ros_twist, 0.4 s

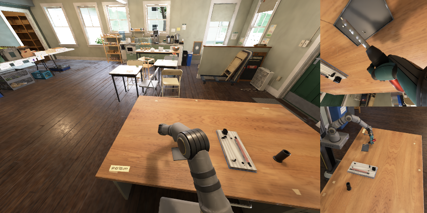R 569 51 108, 38 -92 -4, 31 17 -94, 0, tips 30 55 85, 17 30 60, 5 29 59. Base. Camera 27 171 732, 80 11 -59, 13 -99 0

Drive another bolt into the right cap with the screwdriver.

twist: {linear: {x: 0.111, y: -0.170, z: 0.085}, angular: {x: 0.77, y: -0.09, z: -0.08}}
gripper: {position: 0.000}
thumb: {thumb_x: 0.000, thumb_y: 0.000, thumb_z: 0.000}
index: {index_x: 0.000, index_y: 0.000, index_z: 0.000}
middle: {middle_x: 0.000, middle_y: 0.000, middle_z: 0.000}
cmd_vel: {linear: {x: 0.000, y: 0.000}, angular: {z: 0.000}}
